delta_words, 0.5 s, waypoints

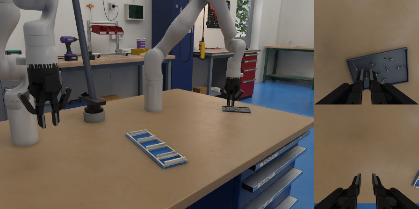R -291 222 672, 0 100 0, 74 0 67, 26. L 414 369 1411, 0 100 0, 91 0 -42, 10. Camera 408, 0 26 96, 100 -1 0

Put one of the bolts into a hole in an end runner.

R right 0 L left 1 down 8 near 3 cw 1
